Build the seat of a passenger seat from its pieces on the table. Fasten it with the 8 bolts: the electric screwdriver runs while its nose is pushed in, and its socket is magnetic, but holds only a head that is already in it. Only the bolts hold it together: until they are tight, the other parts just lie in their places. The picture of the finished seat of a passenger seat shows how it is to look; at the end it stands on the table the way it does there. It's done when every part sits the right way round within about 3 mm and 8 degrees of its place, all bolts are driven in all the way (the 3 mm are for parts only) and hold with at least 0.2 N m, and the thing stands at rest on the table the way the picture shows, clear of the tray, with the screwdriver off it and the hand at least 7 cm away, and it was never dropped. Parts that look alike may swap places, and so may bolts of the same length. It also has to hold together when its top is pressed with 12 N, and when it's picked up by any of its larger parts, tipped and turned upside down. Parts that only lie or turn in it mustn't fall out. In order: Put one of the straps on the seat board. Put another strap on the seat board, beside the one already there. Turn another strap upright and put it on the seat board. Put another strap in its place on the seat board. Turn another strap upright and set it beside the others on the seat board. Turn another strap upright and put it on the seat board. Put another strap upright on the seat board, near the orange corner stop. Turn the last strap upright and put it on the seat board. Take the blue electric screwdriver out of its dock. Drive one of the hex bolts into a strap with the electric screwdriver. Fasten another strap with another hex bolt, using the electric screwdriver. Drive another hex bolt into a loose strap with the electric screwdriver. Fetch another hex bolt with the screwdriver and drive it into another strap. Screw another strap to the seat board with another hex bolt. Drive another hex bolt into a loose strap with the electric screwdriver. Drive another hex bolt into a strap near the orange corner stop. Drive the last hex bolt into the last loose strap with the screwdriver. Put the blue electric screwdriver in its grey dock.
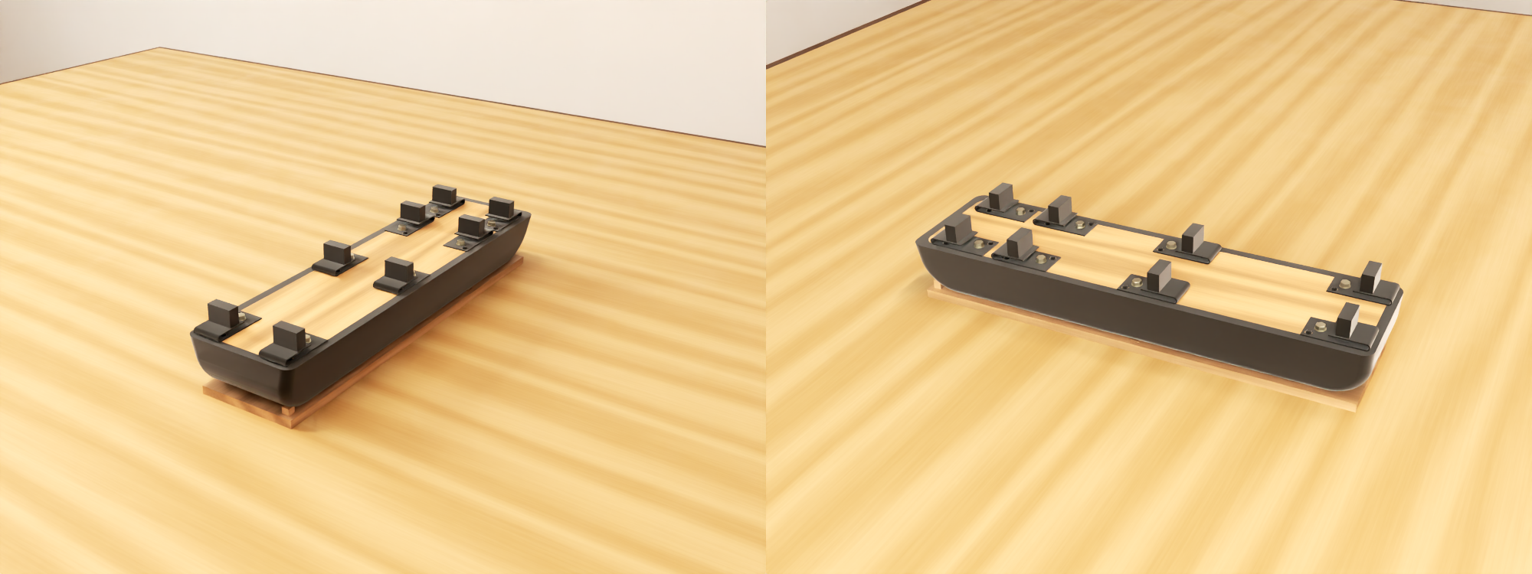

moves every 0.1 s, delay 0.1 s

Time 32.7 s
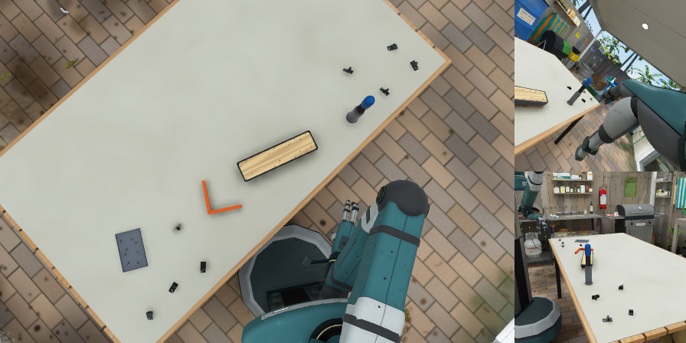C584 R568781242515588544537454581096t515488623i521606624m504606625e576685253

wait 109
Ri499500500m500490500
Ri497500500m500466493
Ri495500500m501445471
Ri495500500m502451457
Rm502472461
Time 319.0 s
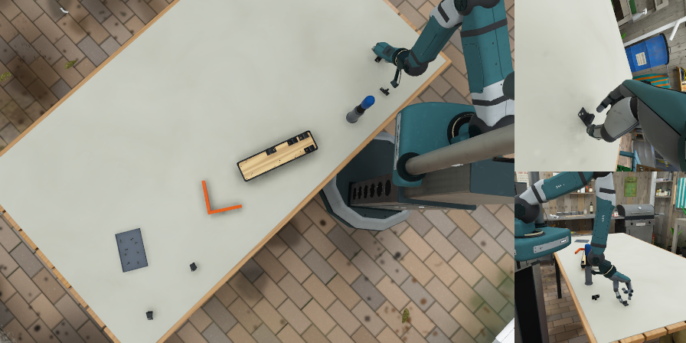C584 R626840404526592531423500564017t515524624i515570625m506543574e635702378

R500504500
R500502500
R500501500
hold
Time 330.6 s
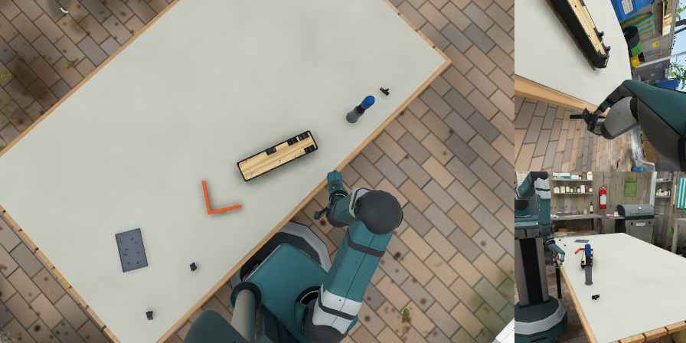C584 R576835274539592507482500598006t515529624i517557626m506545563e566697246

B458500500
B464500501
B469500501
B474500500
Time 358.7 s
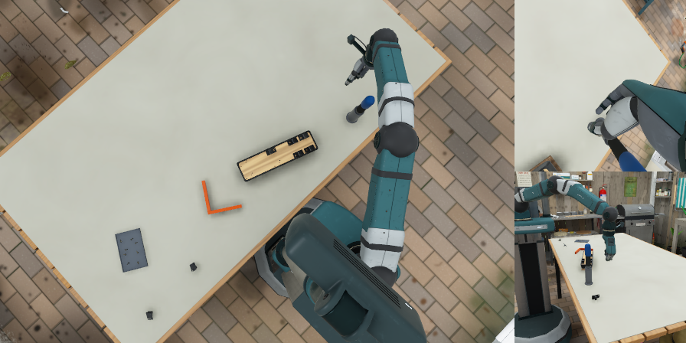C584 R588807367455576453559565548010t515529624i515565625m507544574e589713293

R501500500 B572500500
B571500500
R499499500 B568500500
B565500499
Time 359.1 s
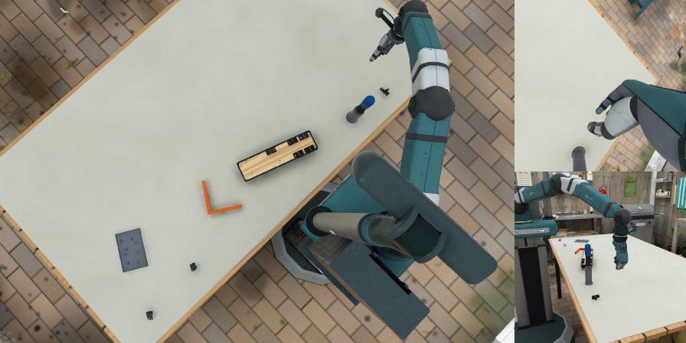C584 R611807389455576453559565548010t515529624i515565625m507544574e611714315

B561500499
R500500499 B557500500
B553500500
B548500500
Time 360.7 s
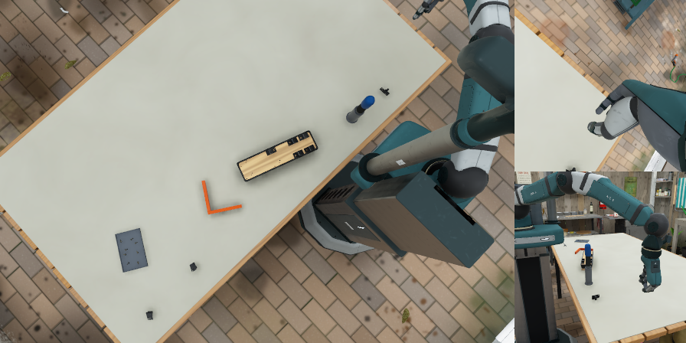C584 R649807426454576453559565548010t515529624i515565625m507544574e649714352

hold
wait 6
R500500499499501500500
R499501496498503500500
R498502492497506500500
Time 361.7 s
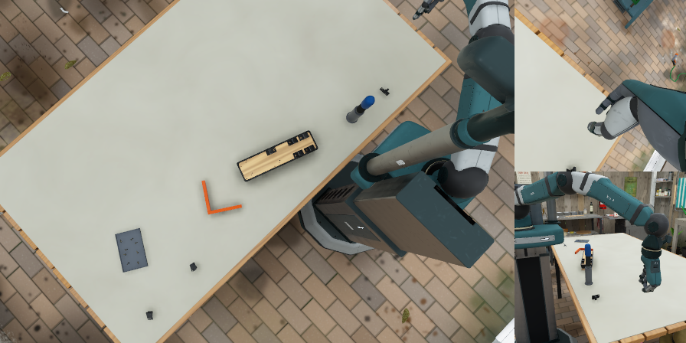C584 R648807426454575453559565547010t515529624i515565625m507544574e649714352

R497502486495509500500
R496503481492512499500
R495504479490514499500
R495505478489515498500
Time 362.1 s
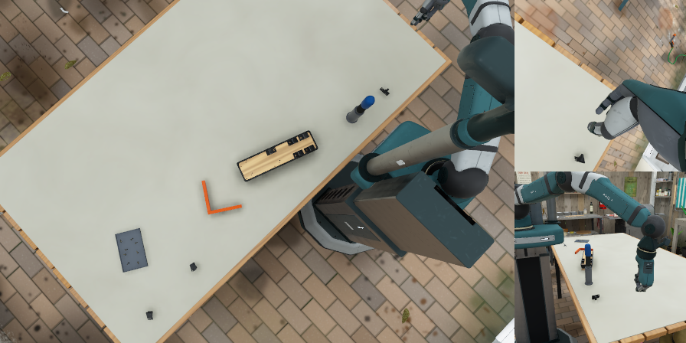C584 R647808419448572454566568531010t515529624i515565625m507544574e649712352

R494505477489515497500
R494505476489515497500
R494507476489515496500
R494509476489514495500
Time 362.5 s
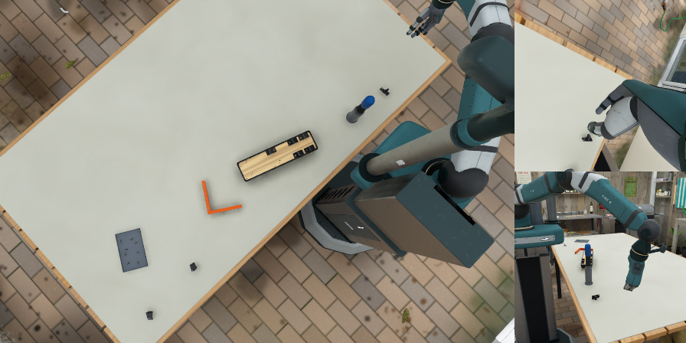C584 R644810409441567456574568504010t515529624i515565625m507544574e648710351

R494510476489514495500
R494510476489514494500
R494511477489513493500
R493512477489513493500
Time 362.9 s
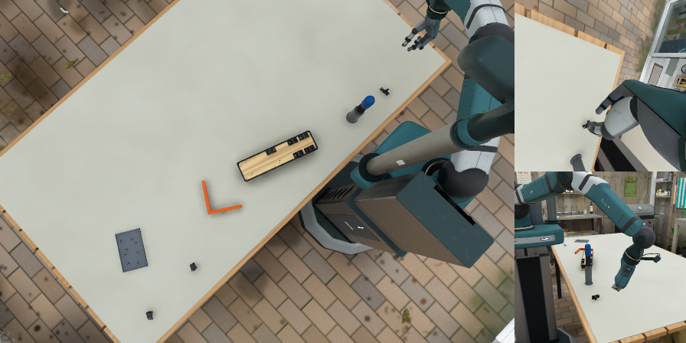C584 R642814399437566458577560478010t515529624i515565625m507544574e647710351

R493512476489512492500
R492512476489512492500
R493512477489511491500
R493514477488511490500
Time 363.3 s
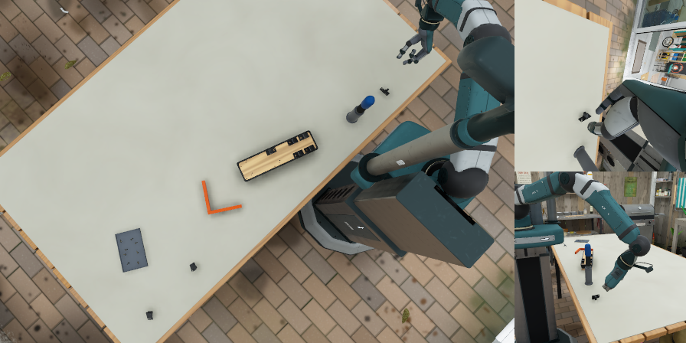C584 R639820389438567459577545455010t515529624i515565625m507544574e645712352

R492516476488511489500
R492517476489510489500
R493518476489509489500
R493518477490508489500
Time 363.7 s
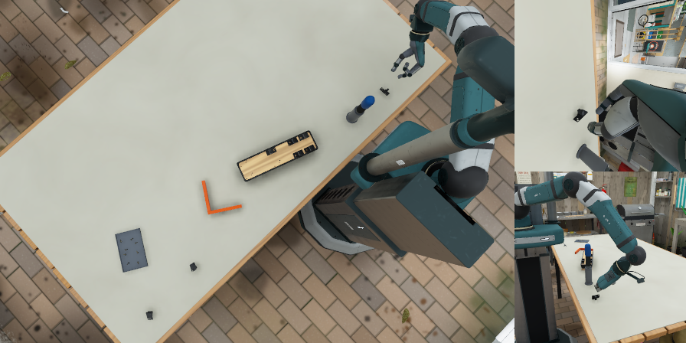C584 R636827379442570457574523437010t515529624i515565625m507544574e642717354

R494516479491507489500
R495512484493505491500
R497507490495503494500
R498504495497502497500
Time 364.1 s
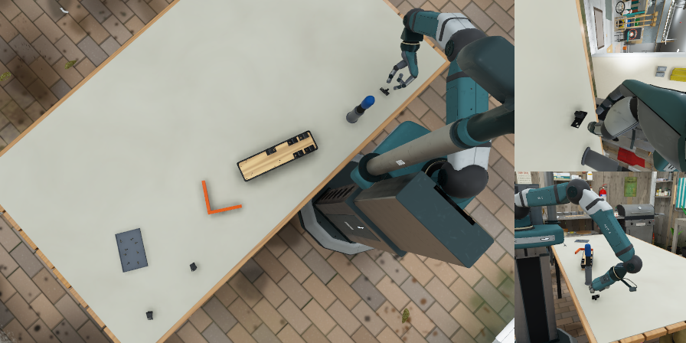C584 R634833371449572454570504429010t515529624i515565625m507544574e640723355

R499502498
hold
R500500500500500500500
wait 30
R500501499
R500504499
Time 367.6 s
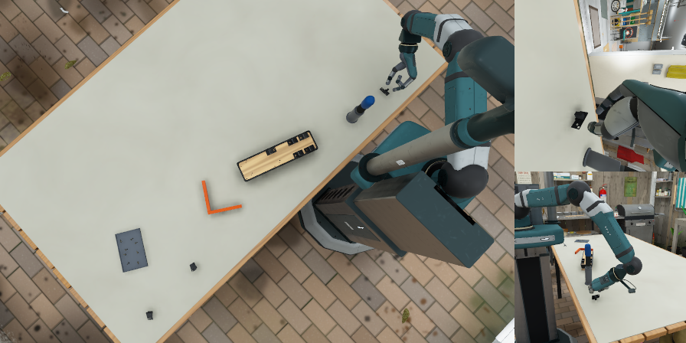C584 R633834370450573453569501428010t515529624i515565625m507544574e639725356

R500508499
R500513500
R500515500
R500515499
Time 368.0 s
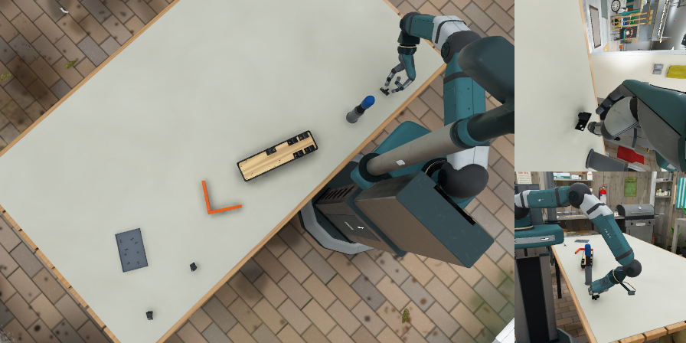C584 R633837370450573453569501428010t515529624i515565625m507544574e639728356

R500512500
R500508500
R500504500
hold
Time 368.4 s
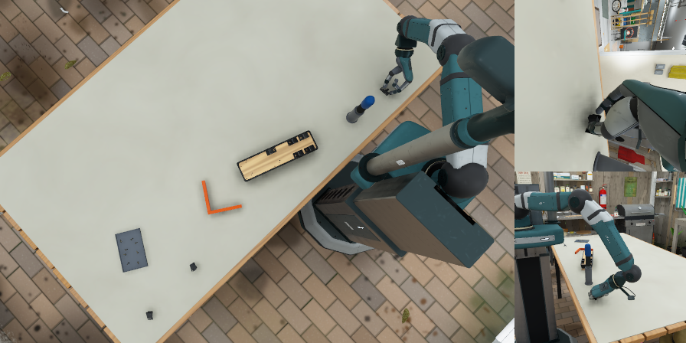C584 R633842370450573453569501428010t515529624i515565625m507544574e639733356

hold
Rt500504500i500495500
hold
Rt500504500i501495500
Rt500503500i501495500
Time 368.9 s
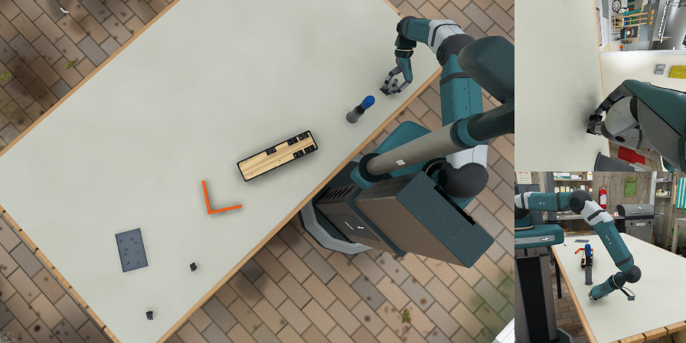C584 R633843370450573453569501428006t515532624i515562626m507544574e639733356

Rt500503500i501495500
Rt500503500i501495500
Rt499503500i500495500
Rt499500500i500499500
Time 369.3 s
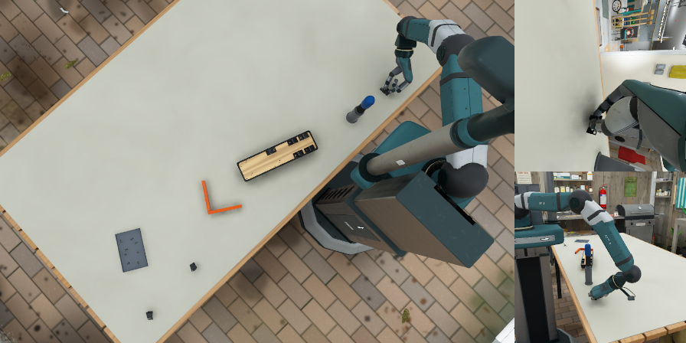C584 R633843370450573453569501428000t515535624i516556626m507544575e639733356

Rt500503499i500496498m500500499
Rt501505498i501495497m500500497
Rt501506498i501494498
Rm500500497
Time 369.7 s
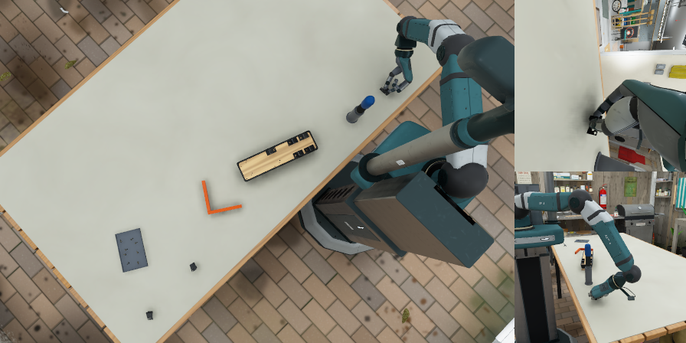C584 R633843370450573453569501428000t515535624i516555625m507544573e639733356

Rt501505499m500500497
Rm500500497
Rm500500497
Rm500500497
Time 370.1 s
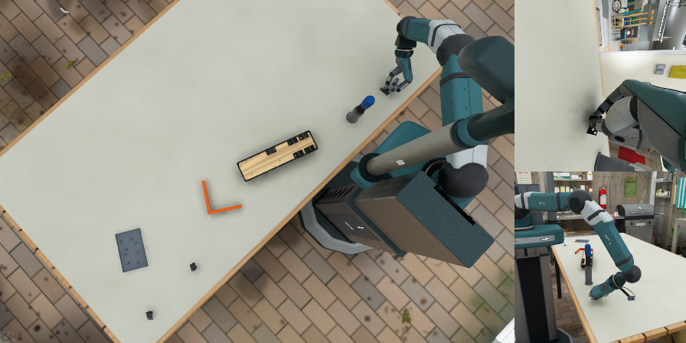C584 R633843370450573453569501428000t515536624i516554625m507544570e639733356

hold
hold
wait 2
R500498500
R500496499
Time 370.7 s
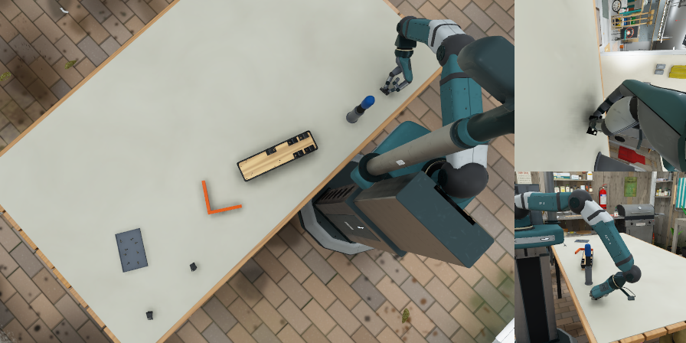C584 R633843370450573453569501428000t515536624i516554625m507544567e639733356

R501493500500499502500
R501492501500497504500
R502493502500495508500
R503494502501493512500
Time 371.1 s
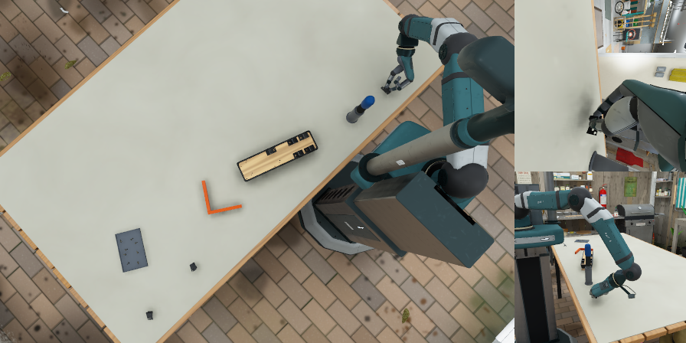C584 R634840370448570452571505430000t515536624i516554625m507544567e639731356

R504496503501492514500
R504497504501491515500
R504497504502490516500
R504497504502490516500
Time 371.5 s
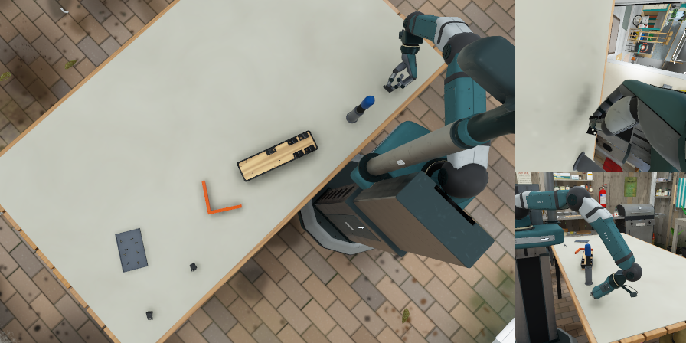C584 R635838371441559446577521439000t515536624i516554625m507544567e642730356

R504497504502490515500
R503498504502490515500
R503498504502489515500
R503498503503489515500
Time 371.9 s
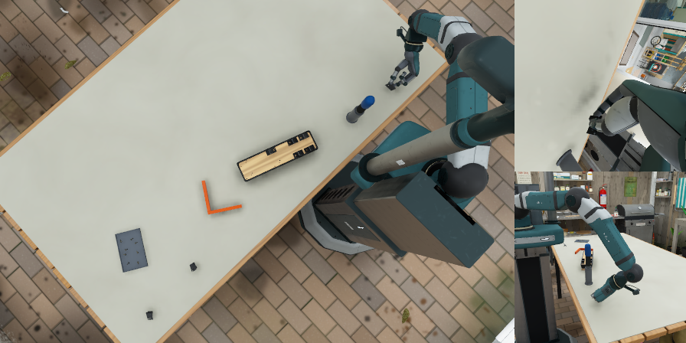C584 R636836373437547438578541452000t515536624i516554625m507544567e644731356

R503497503503489515500
R503497504502489515500
R503498504502489514500
R503498503502489514500
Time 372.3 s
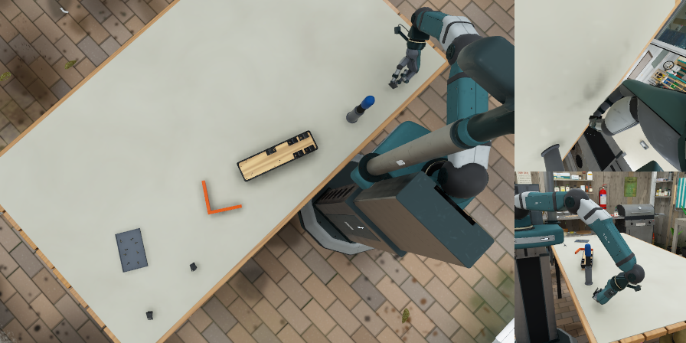C584 R637835374439535429573560467000t515536624i516554625m507544567e645732356

R503499503502489514500
R503500504503489514500
R503501504503488514500
R503500504502488514500
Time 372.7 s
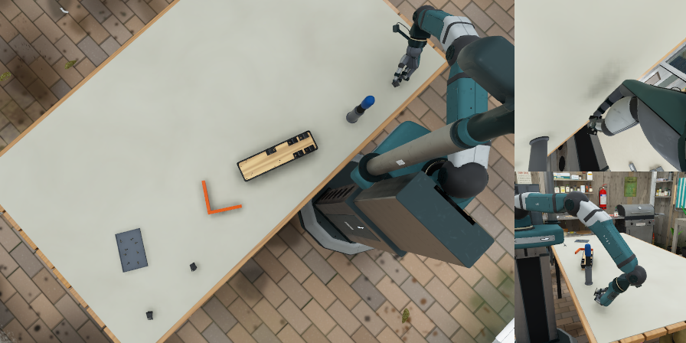C584 R639834375446525420563575481000t515536624i516554625m507544567e646734356

R502500503502488514500
R502501503503488514500
R502501503503488514500
R502500503502488514500
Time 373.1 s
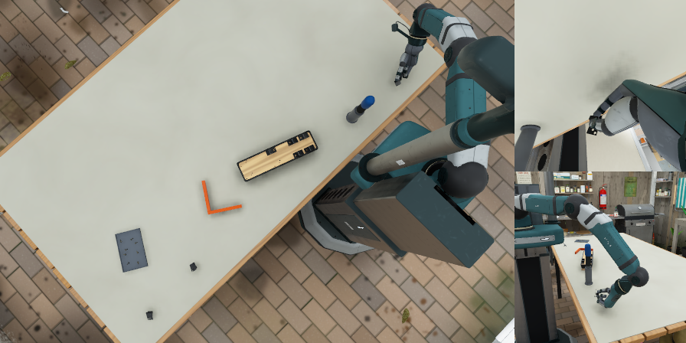C584 R640834376457518411548587494000t515536624i516554625m507544567e646737356

R502500504502487514500i501495499
R502500503502487514500t501506499
R502500503502488513500
R502500503502488513500
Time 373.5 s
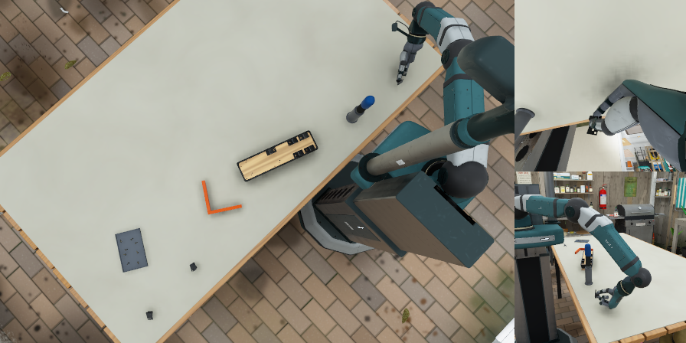C584 R641834378472513405529596505000t515536624i517555626m507544567e646741356

R501500503502487513500
R501500503502487513500
R501500503502487513500t501505498
R502500503502487513500
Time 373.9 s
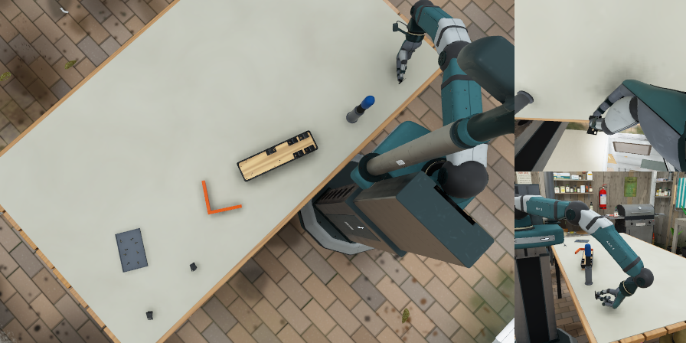C584 R642834379488512401508599511000t515536624i517555626m507544567e645743356

R502500502502487513500
R501500502502487513500
R501499502502487513500
R501499502502486513500
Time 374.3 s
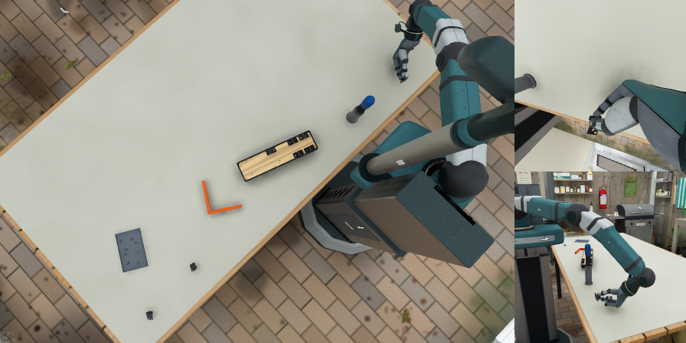C584 R643834380506515401487598514000t515536624i517555626m507544567e645745356

R501500502502486512500
R501501502502487512500
R501502502502486512500
R501502502502486512500
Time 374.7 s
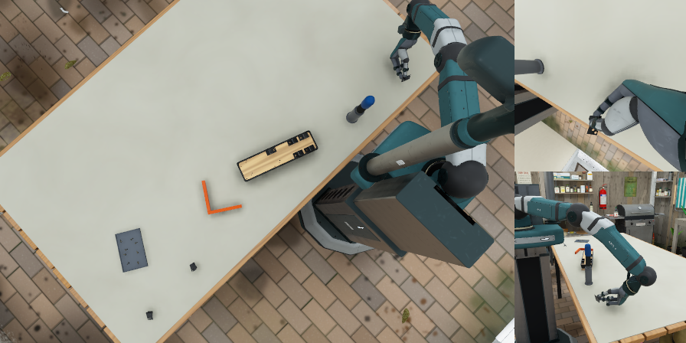C584 R644834381523520405466593512000t515536624i517555626m507544567e643745356

R502502502502486512500
R502503502502486512500
R502503502501486512500
R501502501501486512500
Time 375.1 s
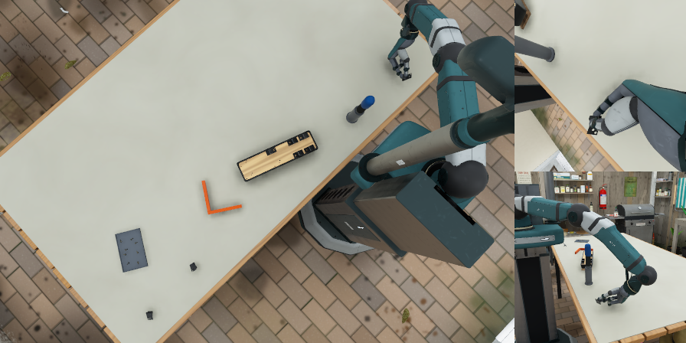C584 R646836382538528412447585505000t515536624i517555626m507544567e642746356

R501502501501486512500
R502502501502486512500
R502502502502486512500
R501501502501486512500
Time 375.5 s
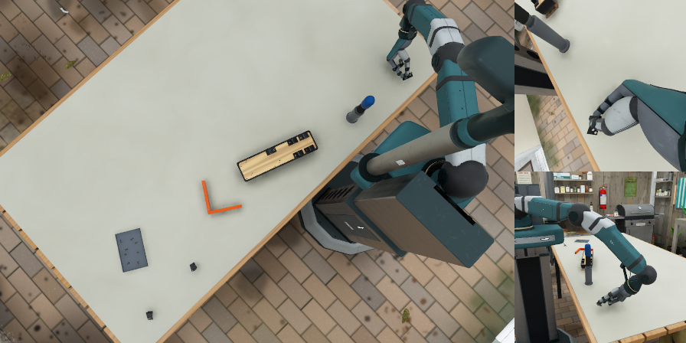C584 R647837383549538422433574494000t515536624i517555626m507544567e642745356

R501502502501486512500
R501503502502486511500
R502503501501488510500
R502504500501491508500
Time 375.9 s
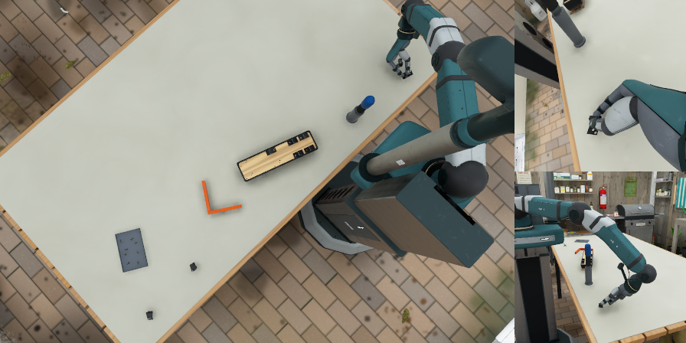C584 R647839385557549434424562480000t515536624i517555626m507544567e641744357

R502505500501494505500
R501505500500497503500
R500504500
R500503500500500500500
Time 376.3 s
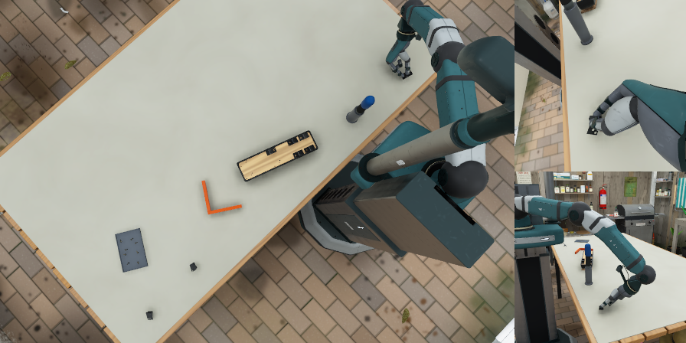C584 R648841385559553439422557474000t515536624i517555626m507544567e641745356

hold
Ri500494498
Rt501505499
hold
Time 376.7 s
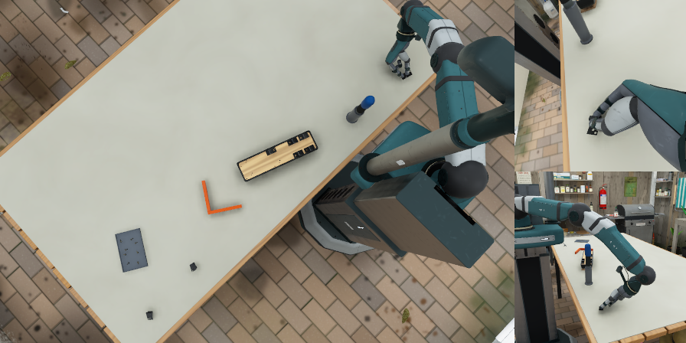C584 R648841385559553439422557474000t516536624i516555626m507544567e641745356

Ri501495498
hold
Rt501505499
Rt500502499i500498499
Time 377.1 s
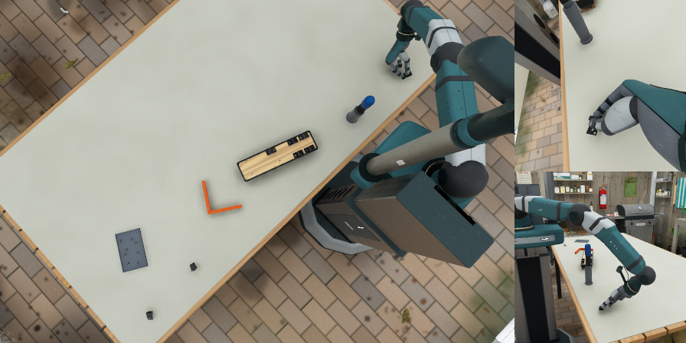C584 R648841385559553439422557474000t516536624i516554626m507544567e641745356

Rt500499500i500501500
Rt500497500i500502500
Rt500496500i500503500
hold
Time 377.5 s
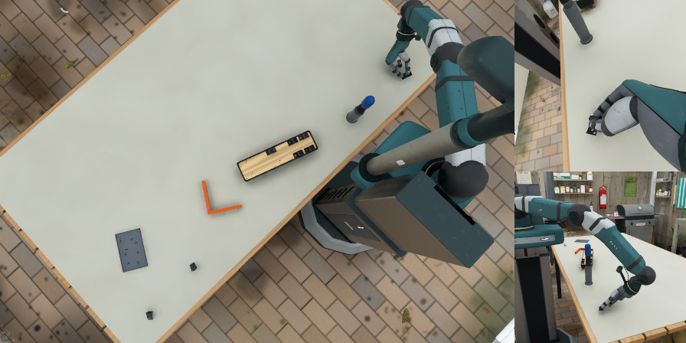C584 R648841385559553439422557474001t515534624i516556626m507544567e641745356

Ri499505500m500500501
Ri499505500m500499503
Rm500500505
Rm500500505
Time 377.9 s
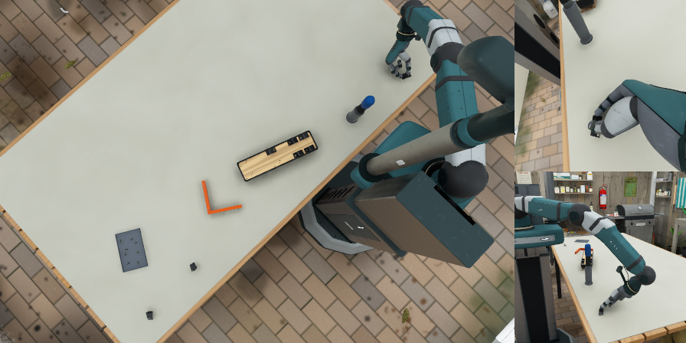C584 R648841385559553439422557474005t515531624i516561625m507543569e641745356

Rm499500504
R500499500i500501500
R500497500t500499500i500502500m500500502
R499494502
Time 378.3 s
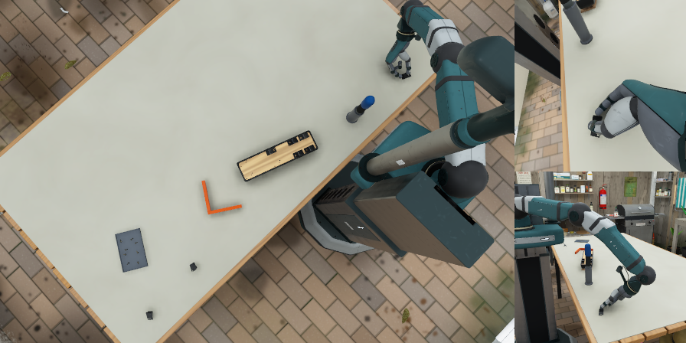C584 R648841385559553439422557474006t515531624i515563626m506543573e641745356

R498491504500499500500t500498500
R497489508
R496489511500499500500
R496492510
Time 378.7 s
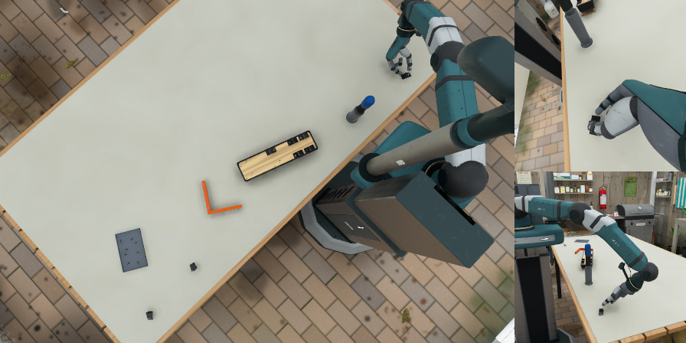C584 R647837388559553439422557474009t515529624i515564626m507543574e640744357

R496494508500499500500
hold
R499498501
hold
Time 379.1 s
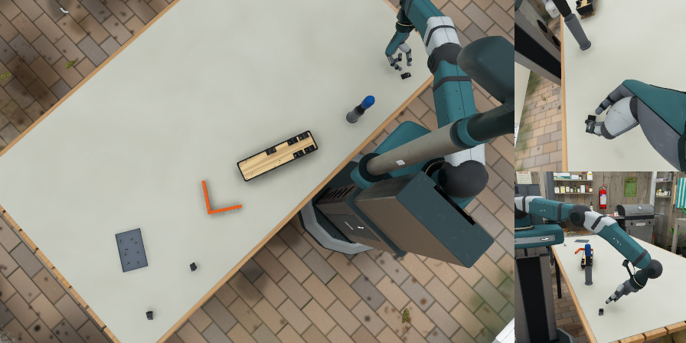C584 R646835391560553440422557473009t515529624i515564626m507543574e639747356

R500500500
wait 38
Ri500501500
R501499500502501499500
R501498499504502498500t500499500
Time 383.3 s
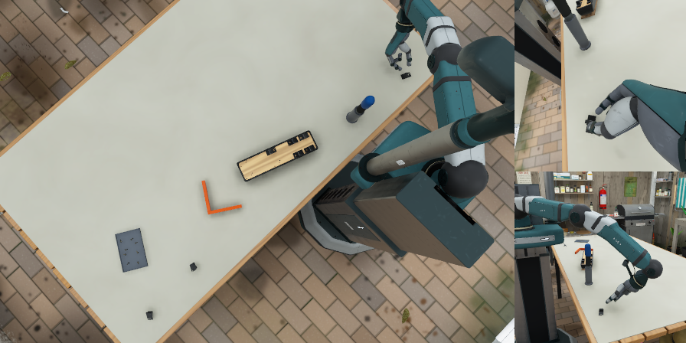C584 R646835391560553440422557473009t515529624i515564626m507543574e639747356

R502497498508504497500
R503496497511506496500t500498500i500501500
R504493496514508496500
R504493495515509496500i500502500
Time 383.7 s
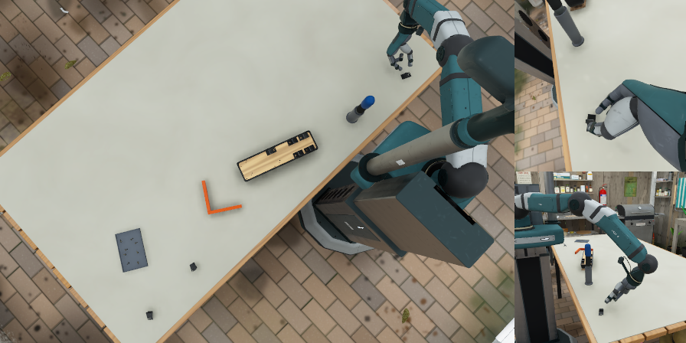C584 R646834390558558443424563487011t515528624i516565626m507543574e640735357

R504493495516510496500t500499500
R504494495516510496500t500499500
R504495495516510497500
R504496495515510497500t500499500i499501500
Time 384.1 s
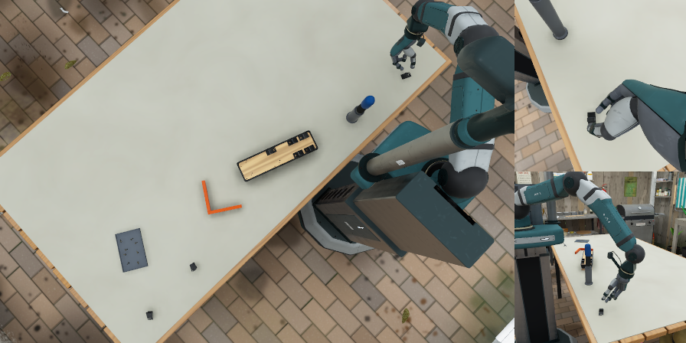C584 R647832388554567450428568513013t515527624i516567626m507543574e641715353

R504497496515510498500t500499500
R504498496516510498500t500498500i500502500
R504499495516510498500t500499500i500501500
R503499495515510499500t500499500i500501500
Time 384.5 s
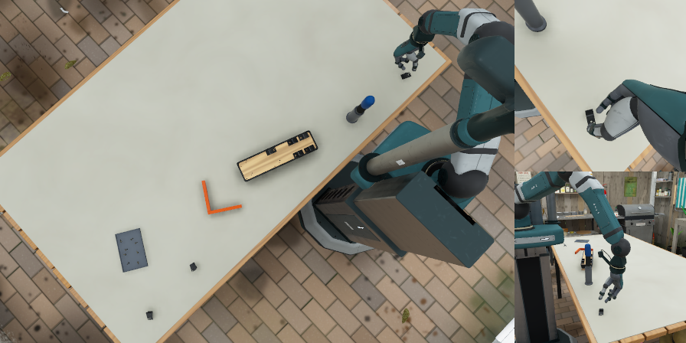C584 R649831387549576458434564540015t515526624i515568626m507543574e642703349

R503499495515511499500t500499500i500501500
R503500495516511500500
R504500494516510500500
R504500494515510501500t500499500i500501500
